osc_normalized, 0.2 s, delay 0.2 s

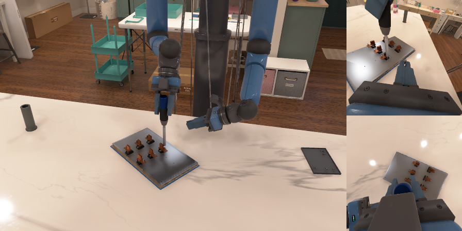R 461 -92 190, 51 1 -86, 0 -100 -2, 35. L 381 -6 98, 1 -91 -42, -100 -1 0, 3. Camera 1369 166 747, -83 -20 -52, -24 97 0

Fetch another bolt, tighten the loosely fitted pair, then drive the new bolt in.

[0.003, 0.000, -0.024, 0.000, 0.000, 0.000, 0.99, 0.000, 0.000, 0.000, 0.000, 0.000, 0.000, 0.88]
